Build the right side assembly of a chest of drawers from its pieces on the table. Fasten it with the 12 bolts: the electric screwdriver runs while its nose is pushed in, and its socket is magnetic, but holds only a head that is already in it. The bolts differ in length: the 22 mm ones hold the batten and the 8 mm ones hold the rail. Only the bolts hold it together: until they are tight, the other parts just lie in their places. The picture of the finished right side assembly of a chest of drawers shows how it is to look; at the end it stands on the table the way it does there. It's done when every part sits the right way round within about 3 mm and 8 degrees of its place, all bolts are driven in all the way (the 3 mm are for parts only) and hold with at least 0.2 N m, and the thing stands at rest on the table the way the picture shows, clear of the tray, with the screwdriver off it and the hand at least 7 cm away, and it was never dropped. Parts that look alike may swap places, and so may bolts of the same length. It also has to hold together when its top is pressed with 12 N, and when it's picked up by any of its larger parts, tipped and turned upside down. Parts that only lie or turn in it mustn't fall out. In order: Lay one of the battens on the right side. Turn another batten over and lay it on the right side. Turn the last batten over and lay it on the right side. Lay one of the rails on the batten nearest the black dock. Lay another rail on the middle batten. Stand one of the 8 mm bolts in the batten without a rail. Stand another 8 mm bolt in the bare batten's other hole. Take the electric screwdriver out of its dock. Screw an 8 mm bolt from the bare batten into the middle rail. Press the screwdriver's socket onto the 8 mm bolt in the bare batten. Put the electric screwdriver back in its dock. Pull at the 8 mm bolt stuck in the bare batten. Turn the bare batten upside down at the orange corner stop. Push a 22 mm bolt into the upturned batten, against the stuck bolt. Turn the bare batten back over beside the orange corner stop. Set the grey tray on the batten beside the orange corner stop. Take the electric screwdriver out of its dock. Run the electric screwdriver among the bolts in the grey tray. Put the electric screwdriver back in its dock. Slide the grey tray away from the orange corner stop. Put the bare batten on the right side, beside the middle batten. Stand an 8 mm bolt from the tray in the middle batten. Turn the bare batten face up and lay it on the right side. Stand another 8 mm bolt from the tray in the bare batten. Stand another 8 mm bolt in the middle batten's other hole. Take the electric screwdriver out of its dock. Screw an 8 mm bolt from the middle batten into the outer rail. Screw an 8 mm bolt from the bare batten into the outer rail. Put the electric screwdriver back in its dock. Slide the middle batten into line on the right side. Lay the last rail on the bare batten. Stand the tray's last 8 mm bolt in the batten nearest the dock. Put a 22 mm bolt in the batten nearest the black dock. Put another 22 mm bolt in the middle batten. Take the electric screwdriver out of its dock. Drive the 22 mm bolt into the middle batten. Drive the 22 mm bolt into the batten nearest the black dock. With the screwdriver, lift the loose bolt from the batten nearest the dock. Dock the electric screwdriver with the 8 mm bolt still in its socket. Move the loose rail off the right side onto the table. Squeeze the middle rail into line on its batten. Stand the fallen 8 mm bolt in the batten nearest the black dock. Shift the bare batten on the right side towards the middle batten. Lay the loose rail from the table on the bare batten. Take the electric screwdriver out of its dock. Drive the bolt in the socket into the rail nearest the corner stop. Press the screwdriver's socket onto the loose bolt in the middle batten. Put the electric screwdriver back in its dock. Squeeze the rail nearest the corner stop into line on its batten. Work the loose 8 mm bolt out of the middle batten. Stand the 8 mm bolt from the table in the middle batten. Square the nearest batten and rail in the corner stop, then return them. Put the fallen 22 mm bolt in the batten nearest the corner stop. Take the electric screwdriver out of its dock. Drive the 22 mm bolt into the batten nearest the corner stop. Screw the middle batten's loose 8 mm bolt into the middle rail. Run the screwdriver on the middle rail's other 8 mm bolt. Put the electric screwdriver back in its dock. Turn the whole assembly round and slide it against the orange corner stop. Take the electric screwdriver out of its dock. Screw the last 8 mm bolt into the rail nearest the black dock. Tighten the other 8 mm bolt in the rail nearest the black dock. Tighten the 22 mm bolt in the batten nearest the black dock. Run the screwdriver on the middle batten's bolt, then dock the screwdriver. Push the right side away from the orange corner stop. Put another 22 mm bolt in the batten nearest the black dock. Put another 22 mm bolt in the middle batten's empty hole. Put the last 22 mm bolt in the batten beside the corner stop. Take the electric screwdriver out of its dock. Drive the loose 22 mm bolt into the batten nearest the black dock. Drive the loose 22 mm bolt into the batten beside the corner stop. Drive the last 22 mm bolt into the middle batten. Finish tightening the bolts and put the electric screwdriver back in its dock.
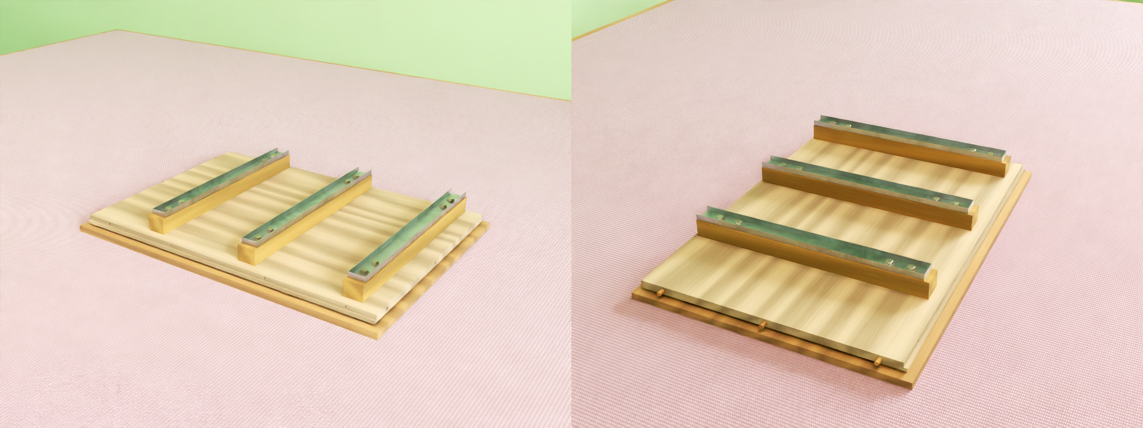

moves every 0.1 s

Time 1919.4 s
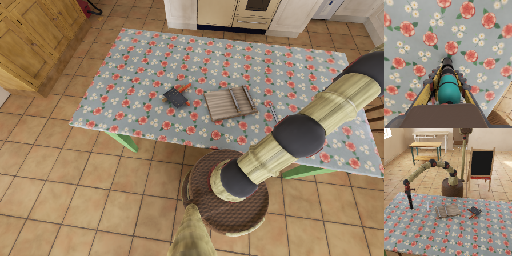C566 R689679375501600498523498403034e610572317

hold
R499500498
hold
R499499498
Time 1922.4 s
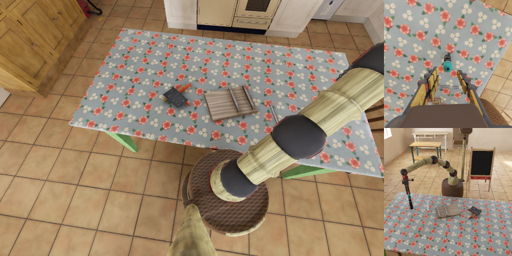C566 R690645375501600498523498403051e606562313

hold
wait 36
R499497498
R499493498
R499487498
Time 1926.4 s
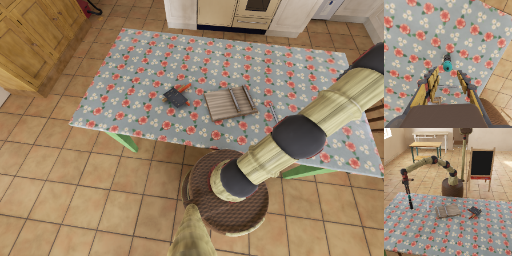C566 R690644375501600498523498403051e606562313

R500479498
R500472499
R499469499
R498470498
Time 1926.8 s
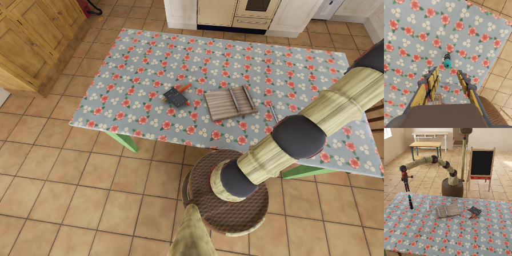C566 R690634375501600499523498403051e605560313

R499478498
R500485498
hold
R499496499
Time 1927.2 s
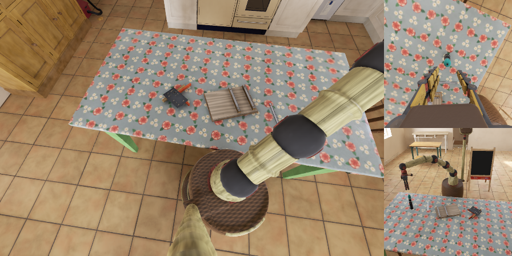C566 R690628375501600498523498403051e605560313

hold
hold
hold
B501502500
